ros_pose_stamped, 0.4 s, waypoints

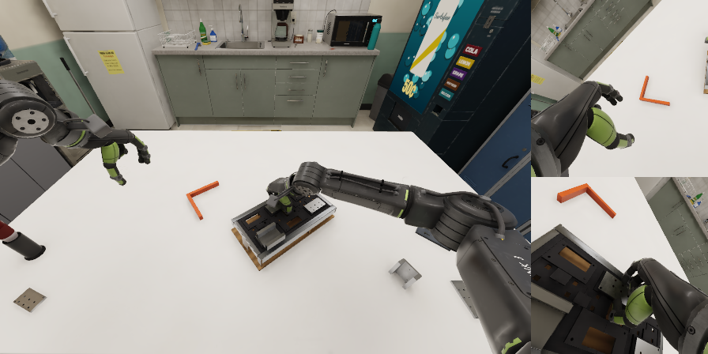R 542 -39 57, 1 -7 -100, 80 60 -3, 18, tips 16 25 106, 17 70 107, 6 45 63, -10 43 56, -22 42 51. L 485 333 263, 0 0 -100, -99 17 0, 67, tips 15 -6 124, 24 -88 125, 7 -88 125, -10 -41 66, -21 -39 59. Base. Head 1 42. Camera 107 2 582, 74 1 -67, 1 -100 0
right_pose: {position: {x: 0.5425, y: -0.0393, z: 0.0568}, orientation: {x: 0.448, y: 0.893, z: -0.027, w: 0.022}}
right_gripper: {position: 0.0176}
right_thumb: {thumb_x: 0.0162, thumb_y: 0.0249, thumb_z: 0.1062}
right_index: {index_x: 0.0169, index_y: 0.0699, index_z: 0.1071}
right_middle: {middle_x: 0.0060, middle_y: 0.0450, middle_z: 0.0629}
right_ring: {ring_x: -0.0099, ring_y: 0.0427, ring_z: 0.0556}
right_little: {little_x: -0.0218, little_y: 0.0416, little_z: 0.0506}
left_pose: {position: {x: 0.4845, y: 0.3329, z: 0.2633}, orientation: {x: 0.645, y: -0.764, z: 0.000, w: 0.000}}
left_gripper: {position: 0.0666}
left_thumb: {thumb_x: 0.0150, thumb_y: -0.0061, thumb_z: 0.1240}
left_index: {index_x: 0.0238, index_y: -0.0877, index_z: 0.1255}
left_middle: {middle_x: 0.0066, middle_y: -0.0877, middle_z: 0.1248}
left_ring: {ring_x: -0.0099, ring_y: -0.0406, ring_z: 0.0656}
left_little: {little_x: -0.0215, little_y: -0.0394, little_z: 0.0592}
base: {forward: 0.0000, left: 0.0000, turn_left: 0.000}
head: {pan: 0.011, tilt: 0.733}

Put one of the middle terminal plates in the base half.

right_pose: {position: {x: 0.5426, y: -0.0394, z: 0.0576}, orientation: {x: 0.448, y: 0.893, z: -0.027, w: 0.022}}
right_gripper: {position: 0.0219}
right_thumb: {thumb_x: 0.0162, thumb_y: 0.0216, thumb_z: 0.1062}
right_index: {index_x: 0.0169, index_y: 0.0719, index_z: 0.1071}
right_middle: {middle_x: 0.0060, middle_y: 0.0451, middle_z: 0.0629}
right_ring: {ring_x: -0.0099, ring_y: 0.0427, ring_z: 0.0555}
right_little: {little_x: -0.0215, little_y: 0.0416, little_z: 0.0506}
left_pose: {position: {x: 0.4851, y: 0.3324, z: 0.2636}, orientation: {x: 0.645, y: -0.764, z: 0.000, w: 0.001}}
left_gripper: {position: 0.0667}
left_thumb: {thumb_x: 0.0151, thumb_y: -0.0060, thumb_z: 0.1240}
left_index: {index_x: 0.0238, index_y: -0.0880, index_z: 0.1254}
left_middle: {middle_x: 0.0066, middle_y: -0.0875, middle_z: 0.1248}
left_ring: {ring_x: -0.0099, ring_y: -0.0408, ring_z: 0.0655}
left_little: {little_x: -0.0211, little_y: -0.0392, little_z: 0.0593}
base: {forward: 0.0000, left: 0.0002, turn_left: 0.000}
